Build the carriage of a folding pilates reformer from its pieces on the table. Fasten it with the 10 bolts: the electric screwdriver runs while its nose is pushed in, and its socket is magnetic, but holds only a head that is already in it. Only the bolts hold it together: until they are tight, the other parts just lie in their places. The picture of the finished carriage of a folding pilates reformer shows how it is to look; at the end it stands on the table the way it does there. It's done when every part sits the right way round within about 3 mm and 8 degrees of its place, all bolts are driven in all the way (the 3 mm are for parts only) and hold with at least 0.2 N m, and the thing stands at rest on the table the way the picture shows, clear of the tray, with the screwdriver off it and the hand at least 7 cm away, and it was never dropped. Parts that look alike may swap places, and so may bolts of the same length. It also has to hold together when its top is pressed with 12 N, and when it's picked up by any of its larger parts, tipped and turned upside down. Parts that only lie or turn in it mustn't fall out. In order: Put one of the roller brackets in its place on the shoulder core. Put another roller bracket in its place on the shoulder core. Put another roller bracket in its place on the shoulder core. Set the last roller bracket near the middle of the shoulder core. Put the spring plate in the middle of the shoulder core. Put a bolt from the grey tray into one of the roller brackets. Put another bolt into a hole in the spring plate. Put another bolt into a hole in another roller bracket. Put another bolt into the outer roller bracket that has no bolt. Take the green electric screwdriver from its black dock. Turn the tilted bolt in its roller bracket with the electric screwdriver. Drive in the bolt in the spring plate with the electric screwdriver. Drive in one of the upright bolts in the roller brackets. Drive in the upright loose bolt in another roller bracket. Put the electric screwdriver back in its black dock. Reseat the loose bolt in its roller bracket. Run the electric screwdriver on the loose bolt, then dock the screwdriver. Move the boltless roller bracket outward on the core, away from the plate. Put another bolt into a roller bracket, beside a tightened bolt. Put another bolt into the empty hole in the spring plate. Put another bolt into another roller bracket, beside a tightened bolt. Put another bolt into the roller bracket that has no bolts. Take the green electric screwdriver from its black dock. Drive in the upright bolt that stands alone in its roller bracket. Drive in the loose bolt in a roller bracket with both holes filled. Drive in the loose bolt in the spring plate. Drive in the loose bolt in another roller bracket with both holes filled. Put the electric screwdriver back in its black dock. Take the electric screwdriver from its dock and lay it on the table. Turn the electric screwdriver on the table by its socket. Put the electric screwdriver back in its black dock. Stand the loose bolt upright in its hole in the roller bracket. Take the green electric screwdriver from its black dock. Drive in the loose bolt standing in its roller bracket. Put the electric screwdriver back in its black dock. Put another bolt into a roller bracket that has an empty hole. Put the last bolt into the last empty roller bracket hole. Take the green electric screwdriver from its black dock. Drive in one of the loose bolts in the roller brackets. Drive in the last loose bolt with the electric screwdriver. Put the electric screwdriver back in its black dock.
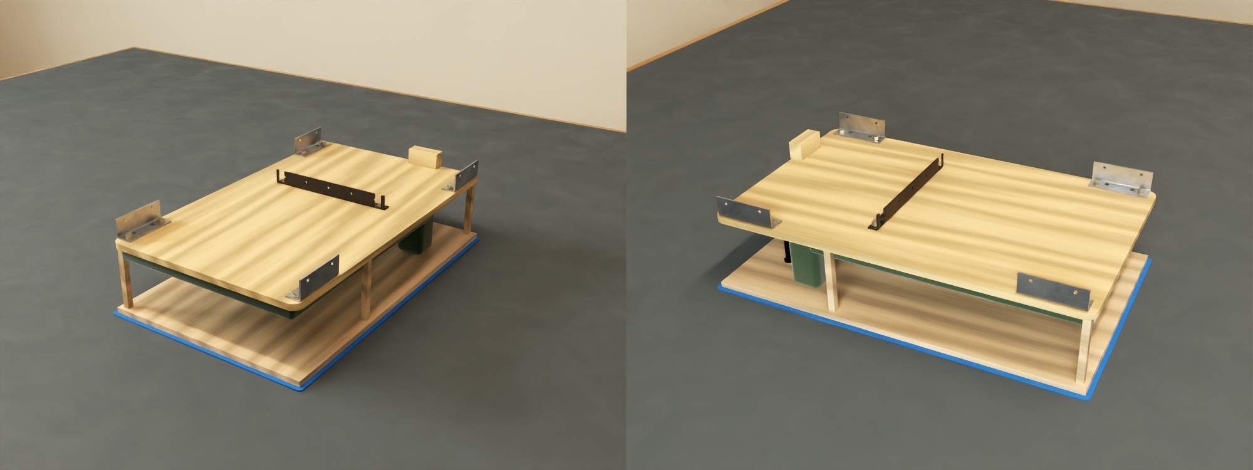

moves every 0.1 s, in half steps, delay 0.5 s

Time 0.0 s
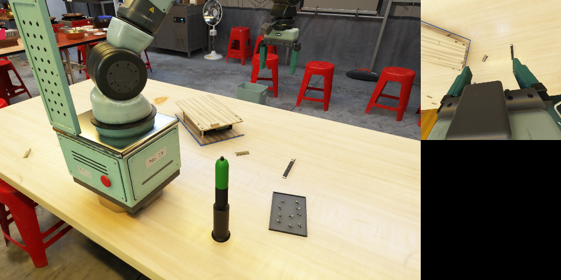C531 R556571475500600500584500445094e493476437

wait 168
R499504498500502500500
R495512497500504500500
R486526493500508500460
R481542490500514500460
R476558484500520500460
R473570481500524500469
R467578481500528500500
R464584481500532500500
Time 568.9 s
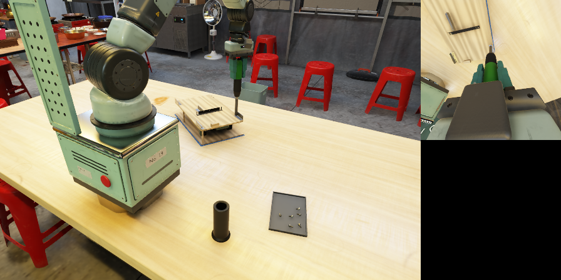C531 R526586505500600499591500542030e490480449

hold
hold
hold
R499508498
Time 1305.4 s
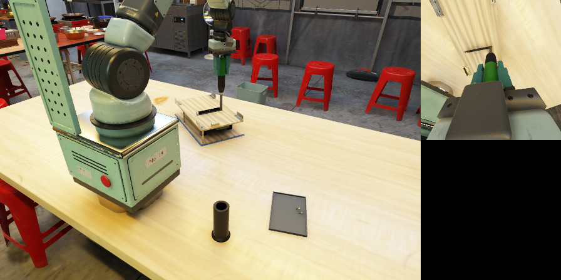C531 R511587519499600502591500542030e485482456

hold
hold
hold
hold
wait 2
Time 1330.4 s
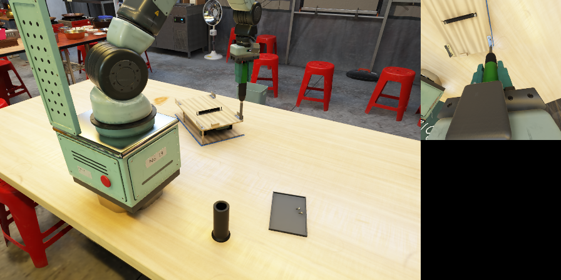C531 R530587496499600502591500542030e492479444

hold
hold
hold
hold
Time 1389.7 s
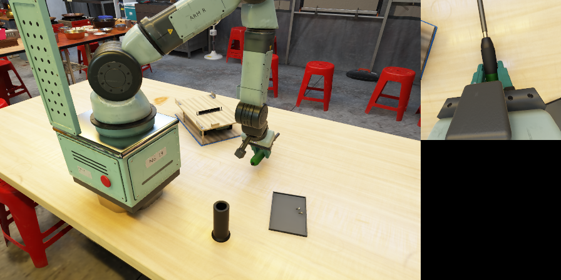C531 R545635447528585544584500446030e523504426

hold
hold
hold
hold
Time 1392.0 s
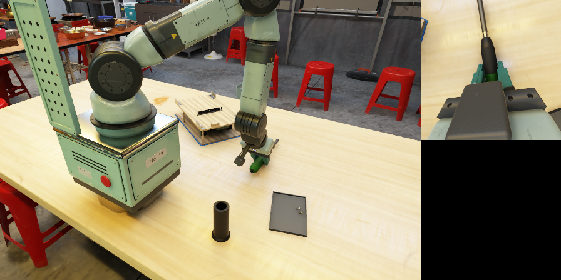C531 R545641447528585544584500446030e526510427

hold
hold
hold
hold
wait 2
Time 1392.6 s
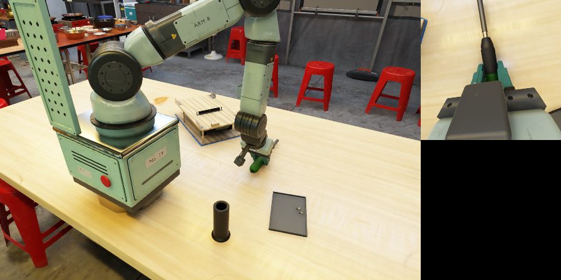C531 R545642447528585544584500446030e526510427

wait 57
R500500500
hold
hold
hold
hold
hold
hold
hold
hold
hold
hold
hold
R501502502500500500514
hold
R501502502500500500504
hold
hold
hold
R500500500500500500503
hold
R500500500500500500504
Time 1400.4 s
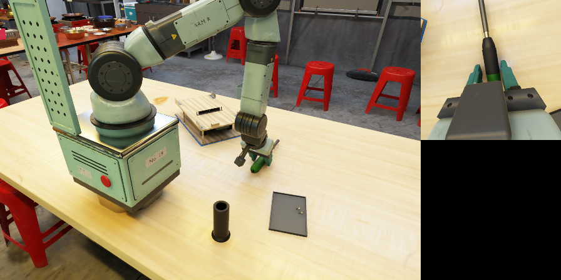C531 R545642447528585544584500446034e526510427

hold
hold
hold
hold
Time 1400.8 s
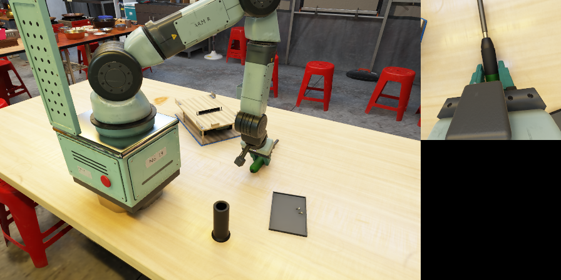C531 R545642447528585544584500446037e526510427

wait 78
R500498500
R501496502
R505496506
R510496515
R515496527
R522496534
R526498539498500501500
R527500540
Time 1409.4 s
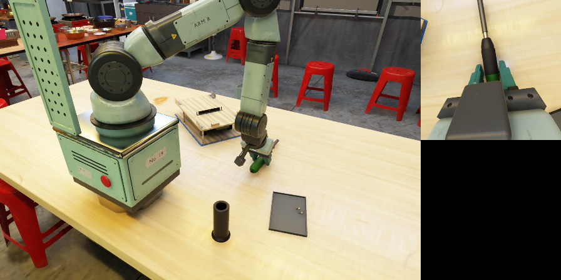C531 R545641447528585544584500446038e526510427

R528500542
R530500540
R529498539498500501500
R527498537
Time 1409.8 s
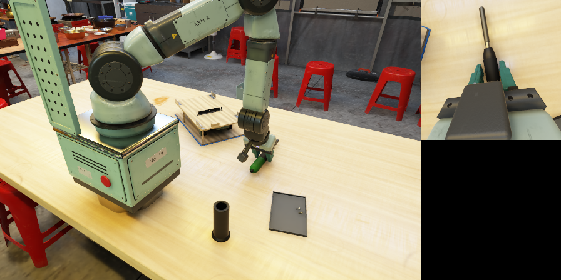C531 R549641453528586544584500446038e525509430

R525500534
R517502525
R512502516
hold
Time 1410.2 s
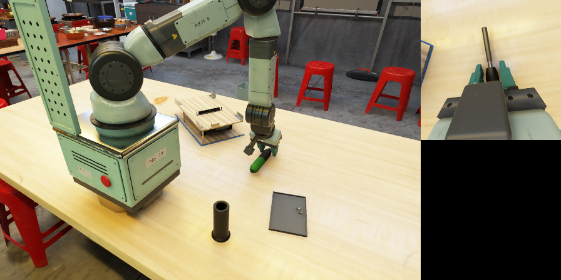C531 R554641461527586543584500446038e524510432

hold
hold
hold
hold
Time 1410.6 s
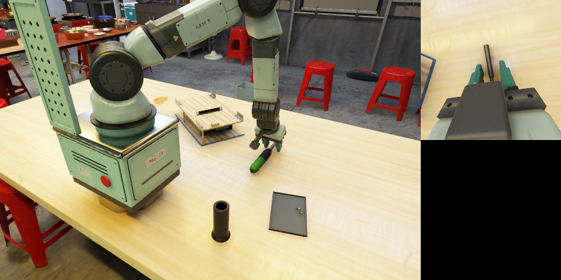C531 R559641468527586543584500446038e525511433

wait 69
R498500501500500500482
R494502502
R493502504500500500476
hold
hold
hold
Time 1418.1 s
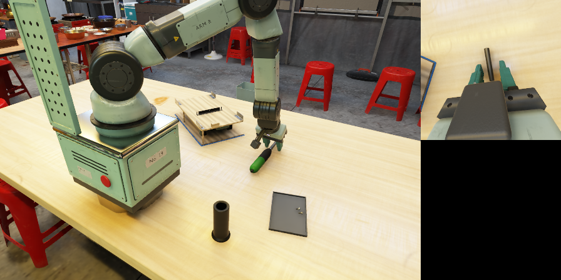C531 R559641468527586543584500446038e525511433

R500500500500500500486
hold
hold
hold
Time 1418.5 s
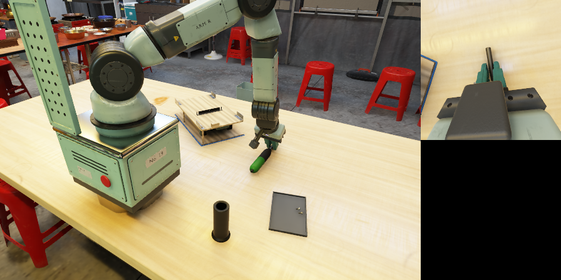C531 R558641469527586543584500446014e524511434

hold
hold
hold
hold
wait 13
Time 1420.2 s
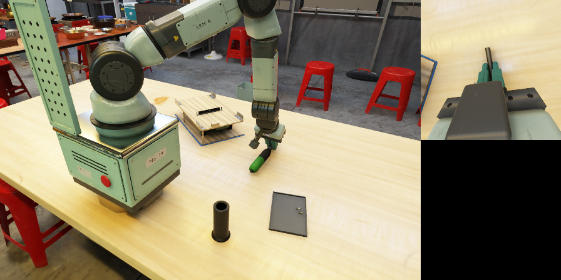C531 R558641469527586543584500446011e524511434

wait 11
R500498500
hold
R500496500
R500494500
R500492500
R499492498
R499490498
R502490499
R500490500496500501500
hold
R498496501498500501500
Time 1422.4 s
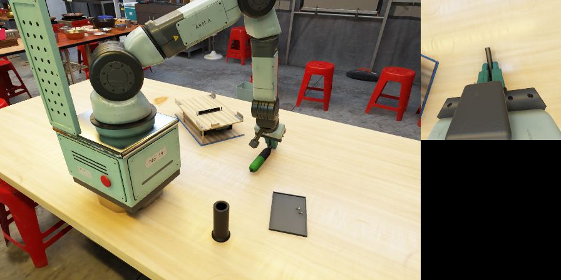C531 R558640469527586543584500446011e524510434

R499498498
hold
hold
hold
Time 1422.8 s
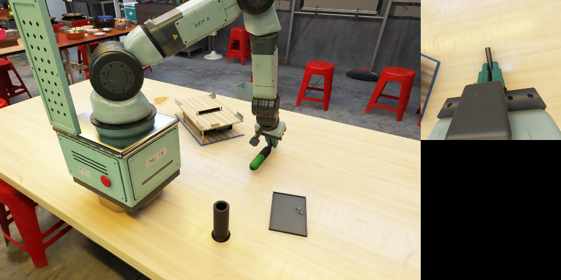C531 R558638469527587542584500446011e523508434

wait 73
R499494498
R499490498
R500482497
R500474497
R499466498
R496460498497502503500
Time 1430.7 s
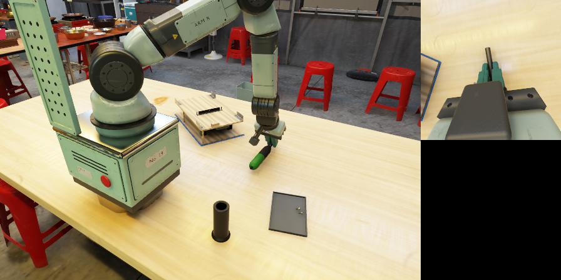C531 R558638469527586542584500446011e523508433

R493458492493506504500
R491462487490510506500
R487468482485516510500
R485472476482522513500
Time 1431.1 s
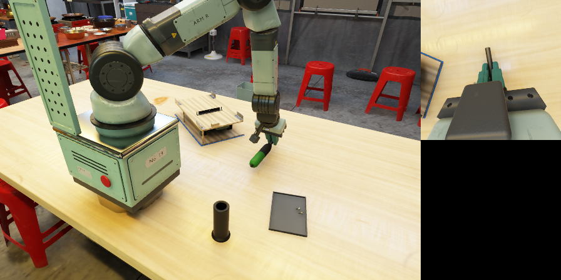C531 R558634468527586542584500446011e522504431

R479476473479524516500
R477480470479526516500
R472484471478526517500
R468488472478526517500
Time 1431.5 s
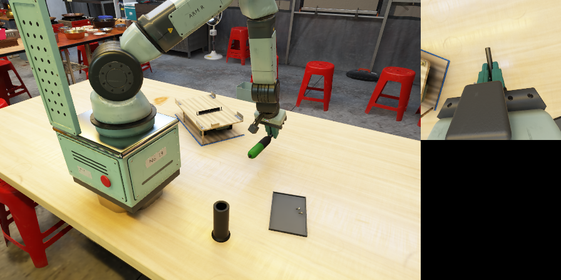C531 R557626466527589537581500441011e517496429

R465486478479528518500
R462486480480528520500
R458486486483526520500
R455486488484526522500
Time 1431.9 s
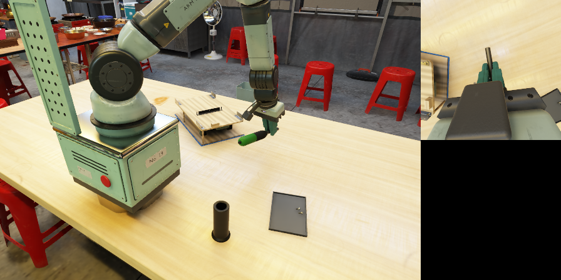C531 R552621461522596519569498428011e512490430

R454488487484528522500
R454486487486526523500
R452484491487526522500
R451482495489526523500
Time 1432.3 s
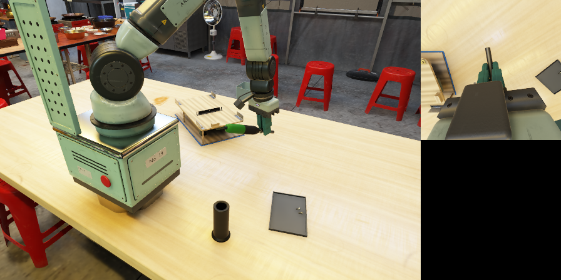C531 R545619456512599502554495416011e509487431

R445484501490526525500
R444484503491528526500
R443482507491528526500
R444482515494528527500e508504488
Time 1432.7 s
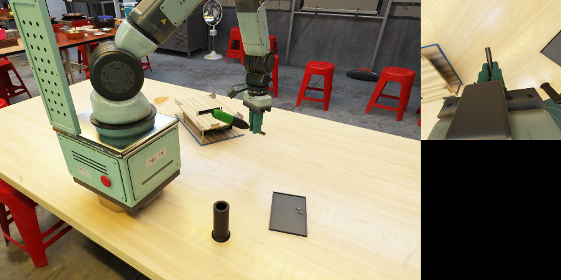C531 R535616453496599491538493408011e508486431

R445482522497528527500
R446482526497528527500
R448484529500526527500
R448484532501526528500
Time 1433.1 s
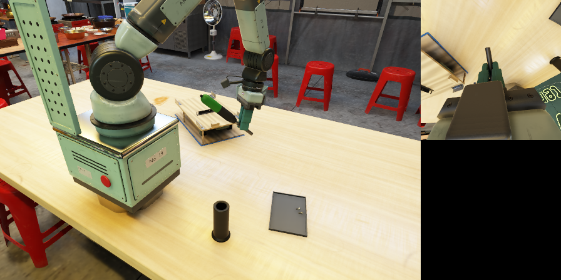C531 R524613454477596486519491402011e508486431

R450486533502526527500
R451488538504526526500
R452488542507528526500
R456486547508526527500e524522476
